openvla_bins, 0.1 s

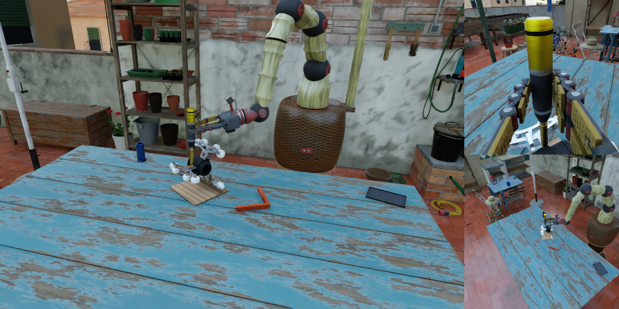R -151 -96 1174, -94 27 -19, -29 -40 87, 30. Base. Camera 664, 2 -91 -41

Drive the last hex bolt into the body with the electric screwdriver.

128 129 128 128 128 128 0 128 128 128
